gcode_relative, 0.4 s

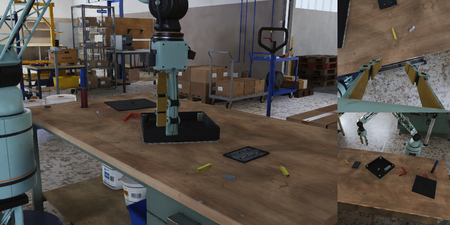R 291 -826 170, -1 1 -100, -37 -93 -1, 87. Base. Camera -318 -1577 419, 62 75 -22, 77 -63 0

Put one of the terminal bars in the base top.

G91 G1 X37.7 Y-17.7 Z-27.7 A0.2 B0.3 C-16.4 S87.0
